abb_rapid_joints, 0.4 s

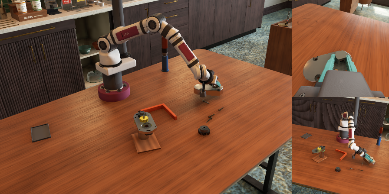R joints -22 60 79 46 72 -153, 385 359 73, -26 76 -60, 95 33 1, 30. Camera 1208 -676 737, -70 52 -49, 61 79 -5
MoveAbsJ [-21.6,60.2,79.2,45.6,71.7,-152.8], vmax, fine, tool0;
g_MoveTo 29.9;

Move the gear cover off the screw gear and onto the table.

MoveAbsJ [-23.9,62.6,77.0,45.7,71.5,-152.8], vmax, fine, tool0;
g_MoveTo 0.3;
